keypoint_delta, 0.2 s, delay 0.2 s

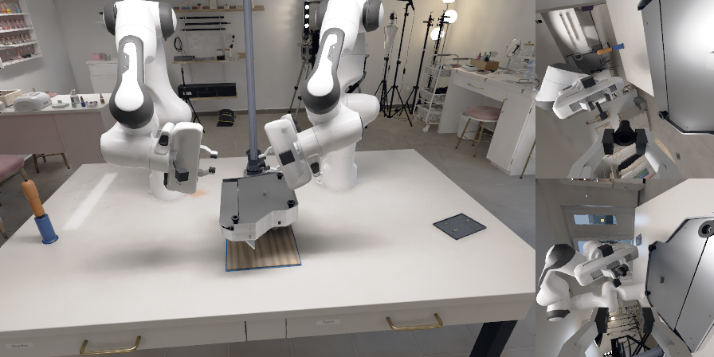R -160 381 814, 98 20 6, -20 98 -2, 34. L -12 399 846, -93 36 -6, 37 90 -22, 22. Camera 695, -1 47 88, 100 2 0

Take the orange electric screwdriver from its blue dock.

R413478512496549502470550500 L416481539561565502565619502
